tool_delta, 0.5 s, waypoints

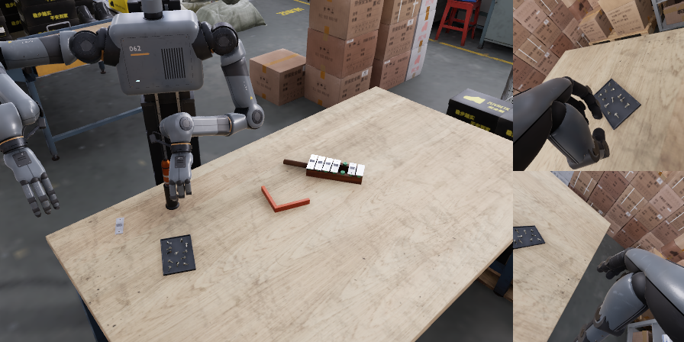R -574 732 890, 0 100 0, 63 0 -77, 96, tips 17 -13 122, 29 106 123, 6 107 125, -18 107 121. L -247 862 1045, 1 100 0, -8 0 100, 4, tips 17 -31 108, 25 -61 109, 6 -44 75, -13 -40 67. Base. Camera 991, 0 59 81, 100 1 0

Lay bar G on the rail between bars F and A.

R500500500500500500500t500500500i500500500m500500500r500500500 L689518572500500495501t500501500i500500500m500500500r500500501 B500500500
